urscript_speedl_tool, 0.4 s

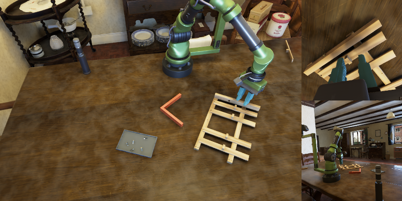R 374 680 600, -7 100 -6, 61 -1 -79, 26. Camera 1508, -3 74 67, 100 4 0

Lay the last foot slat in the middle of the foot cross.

speedl(in_tool([0.231, -0.065, -0.022, 0.03, 0.16, 0.42]), a=5)
rq_move(185)
